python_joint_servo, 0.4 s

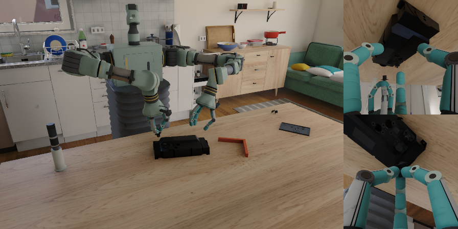R joints 105 23 -111 100 -93 77 -35, 476 -44 120, -6 16 -98, -12 -98 -16, 3, tips 0 -11 145, 8 4 144, -8 4 144. L joints 88 50 -90 110 -105 74 82, 493 150 113, 11 -44 -89, 72 65 -23, 65, tips 0 40 147, 35 -20 147, -35 -20 147. Torso joints 281. Base. Camera 1381 -378 625, -83 37 -41, 41 91 -1
right.servo_j([1.839, 0.396, -1.931, 1.743, -1.628, 1.348, -0.604])
right.gripper.move(0.003)
right.move_thumb(0.000, -0.011, 0.145)
right.move_index(0.008, 0.004, 0.144)
right.move_middle(-0.008, 0.004, 0.144)
left.servo_j([1.527, 0.877, -1.573, 1.926, -1.841, 1.291, 1.436])
left.gripper.move(0.065)
left.move_thumb(0.000, 0.040, 0.147)
left.move_index(0.035, -0.020, 0.147)
left.move_middle(-0.035, -0.020, 0.147)
torso.move(0.281)
base.move(0.000, 0.000, 0.000)

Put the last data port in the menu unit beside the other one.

right.servo_j([1.748, 0.245, -1.886, 1.460, -1.565, 1.340, -1.127])
right.gripper.move(0.000)
right.move_thumb(0.000, -0.006, 0.142)
right.move_index(0.003, 0.001, 0.141)
right.move_middle(-0.003, 0.001, 0.141)
left.servo_j([1.527, 0.878, -1.573, 1.927, -1.841, 1.290, 1.436])
